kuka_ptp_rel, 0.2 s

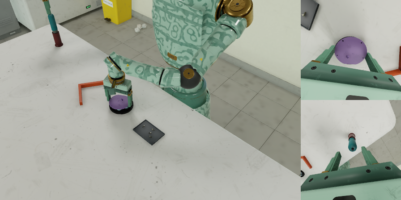R joints 73 82 -51 66 125 -124 53, 406 -667 990, 0 0 -100, -47 -88 0, 64. L joints 67 4 -72 75 93 -117 128, 493 -16 805, 1 1 -100, 40 -92 0, 93. Torso joints 288. Camera 989 649 1630, -51 -49 -71, -69 72 0

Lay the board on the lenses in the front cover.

R: PTP_REL {A1 -0.01, A2 0.04, A3 -0.01, A4 0.05, A5 0.02, A6 0.01, A7 0.02}
L: PTP_REL {A1 -0.98, A2 0.14, A3 -0.70, A4 1.46, A5 -0.74, A6 0.46, A7 0.97}
L: GRIP(91.3)
